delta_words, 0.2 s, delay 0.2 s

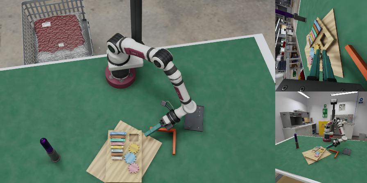R 37 1437 593, -79 51 -35, 40 85 35, 6. Camera 1504, -1 87 50, 100 1 0

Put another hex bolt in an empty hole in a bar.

R left 51 up 6 near 10 tipaway 16 ccw 15 tipleft 15 close 6
